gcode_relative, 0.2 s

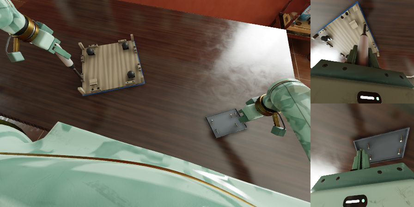R 420 -277 791, 0 0 -100, -55 84 0, 3. L 414 473 940, 32 -5 -95, 17 98 0, 30. Base. Camera 137 18 1321, 42 13 -90, 29 -96 0

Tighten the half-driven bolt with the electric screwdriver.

T1 G91 G1 X0.0 Y0.0 Z0.0 A0.0 B0.0 C0.0 S5.5
T2 G91 G1 X0.7 Y0.3 Z2.2 A0.0 B0.0 C0.0 S0.0
